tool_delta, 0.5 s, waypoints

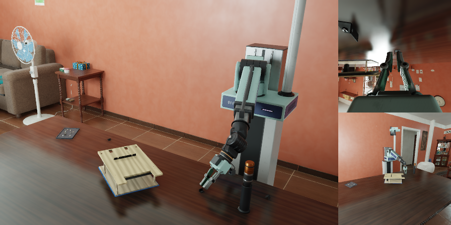R 175 766 1192, -60 71 -37, 52 0 -86, 10. Base. Camera 792, 1 35 94, 100 -3 0

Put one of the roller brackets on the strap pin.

R501500511500500500490
